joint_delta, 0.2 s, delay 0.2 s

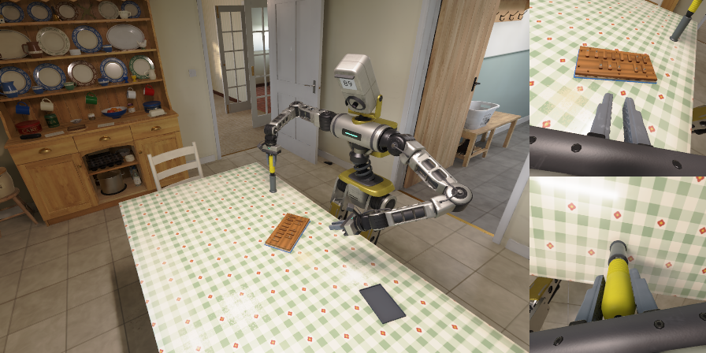R joints 81 98 -92 122 -95 80 4, 299 -420 195, 1 0 -100, 36 -93 0, 32. L joints 11 69 -37 111 -61 39 -74, 383 186 150, 26 -82 -51, -95 -31 1, 16. Torso joints 458. Base. Camera 1137 885 936, -46 -76 -47, -84 54 -5

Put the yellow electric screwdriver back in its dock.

R491497493498493486501468 L503500498500497502504500 B500500500
